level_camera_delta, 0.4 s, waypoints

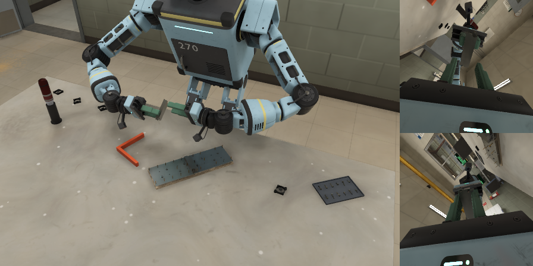R -164 768 1041, 91 0 -42, 21 87 45, 23. L -106 746 1051, -91 0 42, -21 -87 -45, 41. Base. Camera 921, 0 64 77, 100 0 0

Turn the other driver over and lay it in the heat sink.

R500500500500500500477 L475502511499499499500
